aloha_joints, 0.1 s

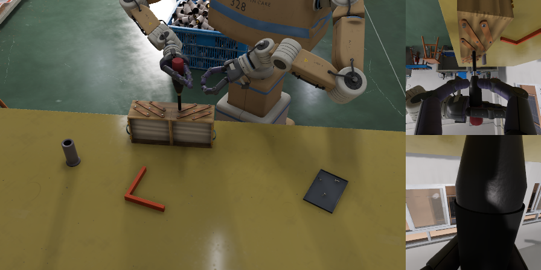R joints 62 34 -90 107 23 -23 -29, 526 -13 1054, 72 70 1, -70 72 4, 0, tips 0 24 142, 0 31 157. L joints 54 29 -62 124 -46 -46 -1, 419 -5 981, 55 -66 -50, 77 64 0, 12, tips 0 15 130, 0 -14 131. Torso joints 495. Base. Camera 1282 576 1781, -60 -39 -70, -56 83 1
[0.945, 0.505, -1.086, 2.164, -0.796, -0.807, -0.025, 0.09, 0.000, 0.015, 0.130, 0.000, -0.014, 0.131, 1.083, 0.593, -1.577, 1.864, 0.404, -0.398, -0.500, 0.00, 0.000, 0.024, 0.142, 0.000, 0.031, 0.157, 0.495, 0.000, 0.000, 0.000]

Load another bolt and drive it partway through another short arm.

[0.945, 0.505, -1.086, 2.165, -0.796, -0.807, -0.025, 0.09, 0.000, 0.015, 0.130, 0.000, -0.014, 0.131, 1.080, 0.592, -1.577, 1.863, 0.409, -0.396, -0.505, 0.00, 0.013, 0.057, 0.108, -0.012, -0.031, 0.134, 0.495, 0.000, 0.000, 0.000]
